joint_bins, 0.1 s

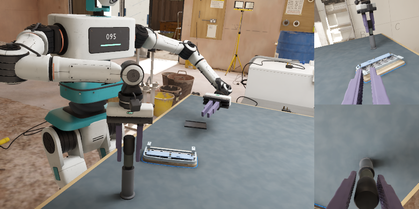R joints 84 43 -89 98 -95 87 -80, 476 -202 140, 0 0 -100, -70 -71 0, 43. L joints 52 72 -91 67 -2 79 -130, 423 328 131, 19 -96 -20, -98 -18 -5, 15. Torso joints 375. Base. Camera 1008 -716 566, -61 72 -33, 75 66 6

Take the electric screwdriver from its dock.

128 128 128 128 128 128 128 48 128 128 128 128 128 128 128 30 128 128 128 128
